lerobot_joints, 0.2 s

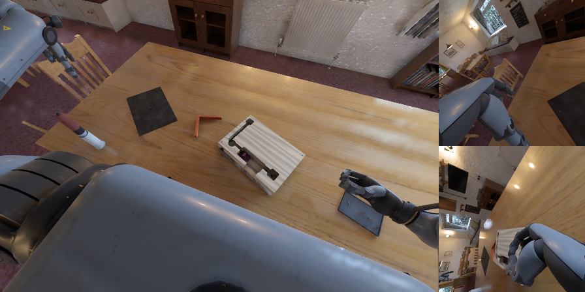R joints -32 39 24 119 116 -74 44, 363 -289 193, -8 100 5, 81 9 -58, 0, tips 18 40 108, 24 50 108, 6 44 72, -13 41 64. L joints -33 78 38 97 56 -72 50, 398 724 301, 0 0 -100, -55 -84 0, 66, tips 17 11 123, 28 -100 125, 6 -44 75, -13 -40 67. Torso joints 675. Base. Head 21 62. Camera 110 23 651, 44 17 -88, 36 -93 0
{"right_j1.pos": -31.7, "right_j2.pos": 39.1, "right_j3.pos": 23.9, "right_j4.pos": 119.4, "right_j5.pos": 115.9, "right_j6.pos": -73.7, "right_j7.pos": 44.4, "right_grip.pos": 0, "right_thumb_x.pos": 17.6, "right_thumb_y.pos": 39.6, "right_thumb_z.pos": 107.6, "right_index_x.pos": 24.2, "right_index_y.pos": 50.2, "right_index_z.pos": 108.3, "right_middle_x.pos": 5.6, "right_middle_y.pos": 43.7, "right_middle_z.pos": 72.2, "right_ring_x.pos": -13.2, "right_ring_y.pos": 40.8, "right_ring_z.pos": 64.2, "left_j1.pos": -33.4, "left_j2.pos": 78.4, "left_j3.pos": 38.2, "left_j4.pos": 96.6, "left_j5.pos": 56.0, "left_j6.pos": -72.0, "left_j7.pos": 49.9, "left_grip.pos": 69, "left_thumb_x.pos": 16.9, "left_thumb_y.pos": 10.8, "left_thumb_z.pos": 122.5, "left_index_x.pos": 28.4, "left_index_y.pos": -99.7, "left_index_z.pos": 124.6, "left_middle_x.pos": 5.6, "left_middle_y.pos": -44.0, "left_middle_z.pos": 75.3, "left_ring_x.pos": -13.1, "left_ring_y.pos": -40.4, "left_ring_z.pos": 66.8, "t1.pos": 675.3, "forward.pos": 0.0, "left.pos": 0.0, "turn_left.pos": 0.0, "pan.pos": 21.0, "tilt.pos": 62.2}

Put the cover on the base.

{"right_j1.pos": -31.7, "right_j2.pos": 39.1, "right_j3.pos": 23.9, "right_j4.pos": 119.4, "right_j5.pos": 115.9, "right_j6.pos": -73.7, "right_j7.pos": 44.5, "right_grip.pos": 0, "right_thumb_x.pos": 17.8, "right_thumb_y.pos": 40.7, "right_thumb_z.pos": 107.4, "right_index_x.pos": 24.3, "right_index_y.pos": 49.3, "right_index_z.pos": 108.0, "right_middle_x.pos": 5.6, "right_middle_y.pos": 43.7, "right_middle_z.pos": 71.6, "right_ring_x.pos": -13.2, "right_ring_y.pos": 40.8, "right_ring_z.pos": 64.3, "left_j1.pos": -33.0, "left_j2.pos": 76.7, "left_j3.pos": 36.0, "left_j4.pos": 97.6, "left_j5.pos": 56.6, "left_j6.pos": -67.2, "left_j7.pos": 44.9, "left_grip.pos": 52, "left_thumb_x.pos": 16.9, "left_thumb_y.pos": -0.5, "left_thumb_z.pos": 124.1, "left_index_x.pos": 27.4, "left_index_y.pos": -85.6, "left_index_z.pos": 119.4, "left_middle_x.pos": 5.6, "left_middle_y.pos": -43.6, "left_middle_z.pos": 75.7, "left_ring_x.pos": -13.2, "left_ring_y.pos": -40.4, "left_ring_z.pos": 67.6, "t1.pos": 675.2, "forward.pos": 0.0, "left.pos": 0.0, "turn_left.pos": 0.0, "pan.pos": 21.0, "tilt.pos": 62.2}
